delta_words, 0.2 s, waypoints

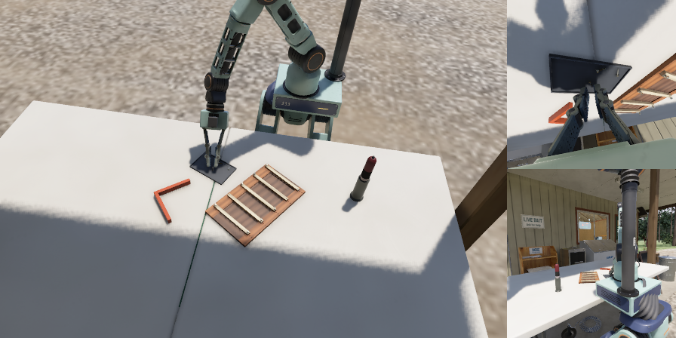R -99 995 912, -3 81 -58, 100 -1 -7, 13. Base. Camera 1035, 4 75 66, 100 -5 0

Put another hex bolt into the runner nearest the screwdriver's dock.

R left 1 down 4 tipaway 0 B500500500
